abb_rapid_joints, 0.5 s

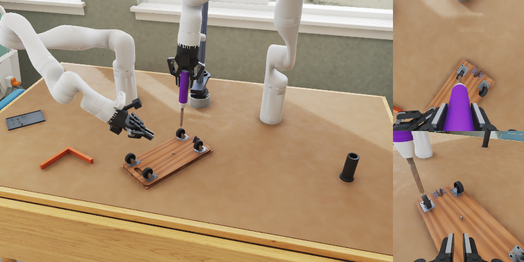R joints -37 72 -71 103 21 46 82, 435 -99 112, -26 72 -64, 94 34 0, 12. L joints 5 22 -64 101 22 64 105, 300 8 264, 4 -10 -99, 0 99 -10, 36. Camera 1430 303 868, -80 -18 -57, -22 98 0
T_ROB_R: MoveAbsJ [-37.0,71.9,-71.1,103.3,20.9,45.6,81.8], vmax, fine, tool0;
T_ROB_R: g_MoveTo 12.0;
T_ROB_L: MoveAbsJ [4.6,22.4,-64.1,101.4,22.3,63.7,104.9], vmax, fine, tool0;
T_ROB_L: g_MoveTo 36.0;

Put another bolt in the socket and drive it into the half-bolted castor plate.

T_ROB_R: MoveAbsJ [-36.9,72.0,-71.0,103.1,20.9,45.7,81.9], vmax, fine, tool0;
T_ROB_L: MoveAbsJ [14.7,27.0,-59.4,102.4,26.3,63.9,97.1], vmax, fine, tool0;
T_ROB_L: g_MoveTo 26.8;
